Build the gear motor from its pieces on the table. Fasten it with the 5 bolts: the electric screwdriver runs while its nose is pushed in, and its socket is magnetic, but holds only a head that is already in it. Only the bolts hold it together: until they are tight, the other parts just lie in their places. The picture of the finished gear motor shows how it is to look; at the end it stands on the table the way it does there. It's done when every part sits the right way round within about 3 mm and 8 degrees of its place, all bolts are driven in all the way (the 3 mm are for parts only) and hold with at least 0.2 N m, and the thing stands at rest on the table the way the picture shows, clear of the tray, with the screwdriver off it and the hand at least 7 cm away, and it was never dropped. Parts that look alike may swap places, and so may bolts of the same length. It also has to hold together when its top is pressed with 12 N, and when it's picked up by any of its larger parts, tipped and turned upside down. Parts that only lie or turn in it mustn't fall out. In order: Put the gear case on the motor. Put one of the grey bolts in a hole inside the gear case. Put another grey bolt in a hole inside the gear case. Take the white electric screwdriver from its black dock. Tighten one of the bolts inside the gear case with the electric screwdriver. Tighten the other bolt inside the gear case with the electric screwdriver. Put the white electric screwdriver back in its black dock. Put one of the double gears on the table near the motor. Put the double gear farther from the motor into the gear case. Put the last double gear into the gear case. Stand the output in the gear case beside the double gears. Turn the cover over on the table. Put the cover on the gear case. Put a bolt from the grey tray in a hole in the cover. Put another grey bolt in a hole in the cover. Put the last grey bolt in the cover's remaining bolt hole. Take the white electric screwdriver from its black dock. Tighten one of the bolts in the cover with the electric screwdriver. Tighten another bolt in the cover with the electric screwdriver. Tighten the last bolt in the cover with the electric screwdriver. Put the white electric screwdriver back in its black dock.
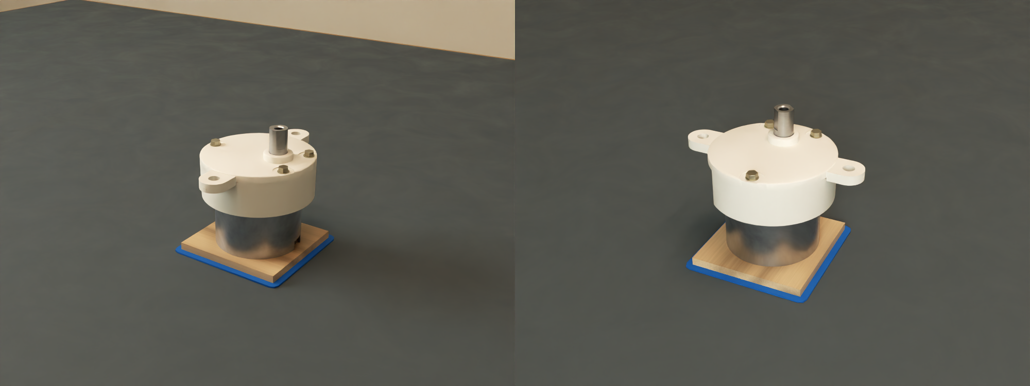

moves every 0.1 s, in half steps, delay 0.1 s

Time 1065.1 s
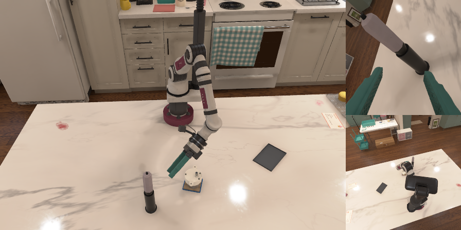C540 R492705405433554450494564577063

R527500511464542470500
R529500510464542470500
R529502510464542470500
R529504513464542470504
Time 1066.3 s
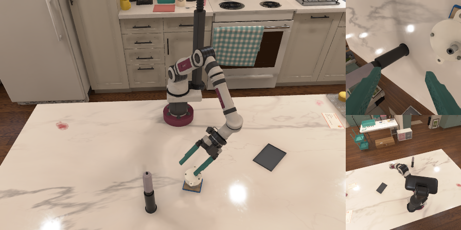C540 R509706412432566470573566480068

R529508510470548476500
R530510508471550475500
R532512510471550475500
R530510511472552476497
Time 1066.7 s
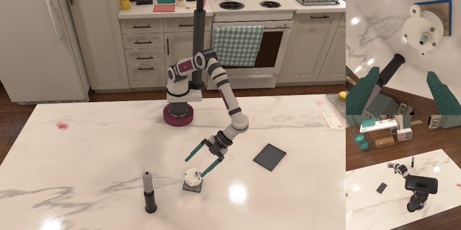C540 R516708414435573479568544442073

R532510513474552478500
R532510513474554478507
R533512514475554479500
R532512513476554481500
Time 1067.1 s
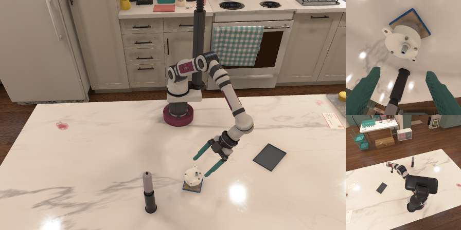C540 R522710416440579488546521414070

R530512514477554482500
R527510514480552483500
R522506510484540484500
R515504506489528491500
